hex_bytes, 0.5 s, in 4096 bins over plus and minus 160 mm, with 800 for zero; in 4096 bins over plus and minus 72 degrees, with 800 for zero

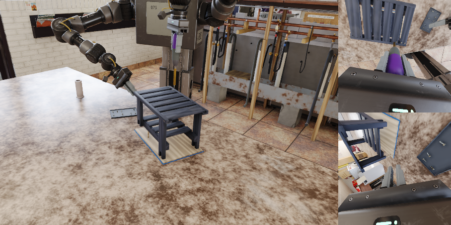R -166 488 1218, 66 64 -39, -56 77 30, 10. L 35 232 1089, -4 100 -2, -42 0 91, 33. Base. Camera 624, 1 44 90, 100 -3 0

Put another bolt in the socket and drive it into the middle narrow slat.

8BE92083B684887BF5E8F7F67BA881800800800FFF800800800
